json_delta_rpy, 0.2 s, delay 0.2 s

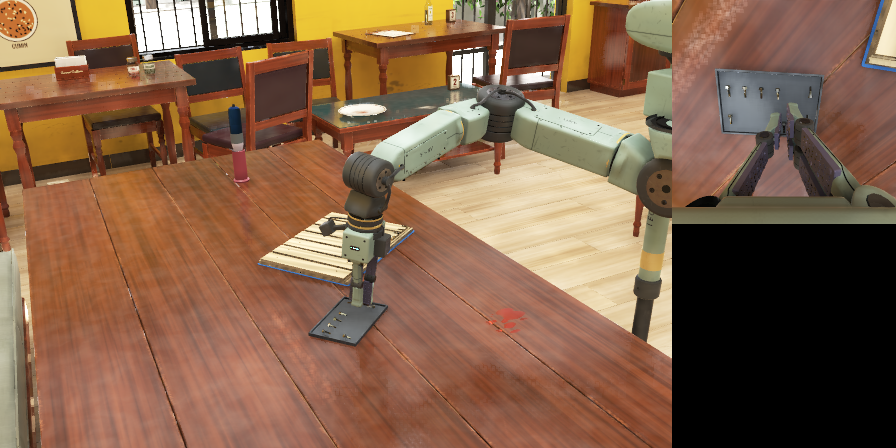R 749 -227 46, 8 -8 -99, -74 -68 0, 6. Base. Camera 1226 835 690, -35 -85 -39, -92 40 -5

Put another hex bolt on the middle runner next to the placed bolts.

{"arm": {"position": {"x": -15.2, "y": -18.7, "z": 0.7}, "rotation": {"roll": 0.1, "pitch": 0.3, "yaw": 13.2}, "grip": 0.00}}
